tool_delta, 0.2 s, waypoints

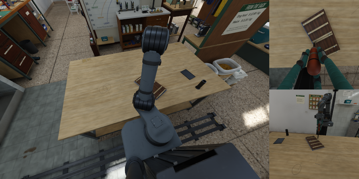R 119 591 533, 0 100 0, 54 0 84, 33. Base. Camera 791, 0 83 56, 100 0 0

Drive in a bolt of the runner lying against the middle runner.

R498505503500500500467 B500500500
